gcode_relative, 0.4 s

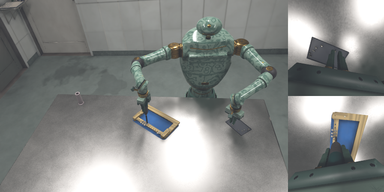R 548 -452 182, -1 -1 -100, -94 33 0, 35. L 565 136 49, 0 1 -100, -71 -70 -1, 11. Base. Camera 1646 -252 1282, -74 -13 -66, -8 99 -11

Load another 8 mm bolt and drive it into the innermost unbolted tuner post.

T1 G91 G1 X-2.4 Y-1.6 Z-0.6 A0.0 B0.0 C0.0 S25.5
